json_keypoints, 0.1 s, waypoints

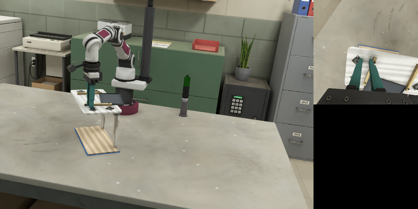R 535 5 207, -1 -1 -100, -78 -63 1, 19. Camera 1778 473 669, -94 -15 -32, -19 98 9
{"arm": {"points": [535.8, 5.7, 326.8, 549.7, 17.1, 206.6, 519.6, -7.2, 207.0]}}

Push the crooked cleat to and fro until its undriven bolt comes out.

{"arm": {"points": [536.3, 6.2, 324.7, 554.1, 20.4, 204.6, 517.7, -8.8, 204.8]}}
